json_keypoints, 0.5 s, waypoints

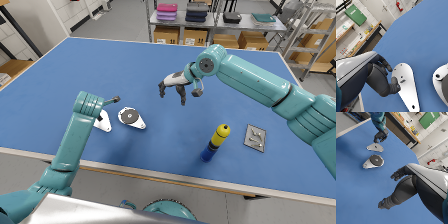R 534 51 892, 1 0 -100, 34 94 0, 80, tips 16 1 126, 21 95 126, 4 97 125. L 452 384 811, 6 10 -99, -49 -86 -12, 11, tips 18 -29 106, 18 -65 108, 6 -43 74. Base. Head 9 53. Camera 163 12 1298, 59 10 -80, 16 -99 0
{"right": {"points": [532.9, 51.2, 1012.1, 516.7, 4.2, 892.1, 550.4, 98.4, 892.2], "thumb": [15.5, 0.8, 125.7], "index": [21.0, 94.8, 126.5], "middle": [4.1, 96.9, 125.2]}, "left": {"points": [445.0, 371.4, 930.5, 444.8, 370.5, 809.5, 459.9, 397.1, 813.2], "thumb": [17.8, -28.7, 106.3], "index": [17.6, -65.4, 107.8], "middle": [6.5, -43.5, 74.1]}, "base": [0.0, 0.0, 0.000], "head": [0.160, 0.931]}

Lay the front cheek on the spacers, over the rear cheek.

{"right": {"points": [532.9, 51.4, 1012.2, 516.6, 4.0, 892.1, 550.5, 98.6, 892.2], "thumb": [15.5, 0.8, 125.6], "middle": [4.1, 97.4, 125.2]}, "left": {"points": [444.9, 369.6, 883.7, 444.5, 369.0, 762.7, 461.5, 393.7, 766.4], "thumb": [17.8, -28.8, 106.2], "index": [17.6, -64.4, 107.8], "middle": [5.7, -43.5, 74.0]}}
